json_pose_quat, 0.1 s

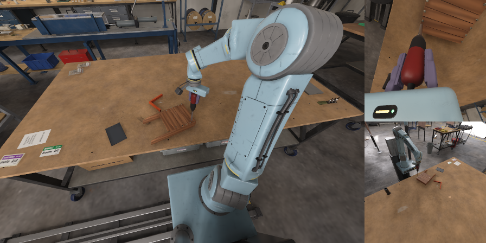R 471 32 247, -6 7 -100, 71 70 0, 30. Base. Camera 13 170 675, 60 -12 -79, -20 -98 0
{"arm": {"position": [0.471, 0.032, 0.247], "rotation": [0.043, -0.385, -0.922, -0.019], "gripper": 0.030}, "base": [0.000, 0.000, 0.000]}

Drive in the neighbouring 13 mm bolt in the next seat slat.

{"arm": {"position": [0.470, 0.033, 0.246], "gripper": 0.000}}
